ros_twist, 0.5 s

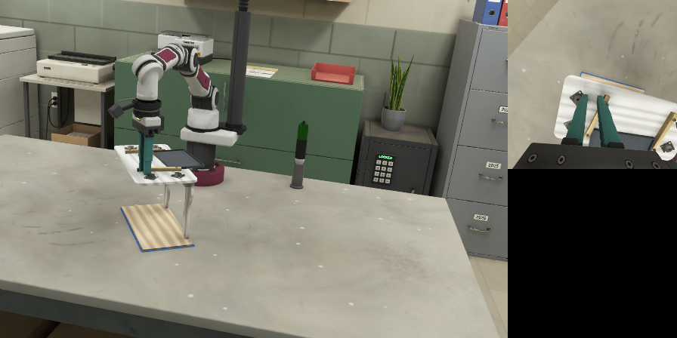R 538 3 207, -1 0 -100, -71 -71 1, 17. Camera 1778 473 669, -94 -15 -32, -19 98 9

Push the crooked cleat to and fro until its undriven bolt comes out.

twist: {linear: {x: 0.000, y: 0.000, z: 0.000}, angular: {x: 0.00, y: 0.00, z: 0.00}}
gripper: {position: 0.028}
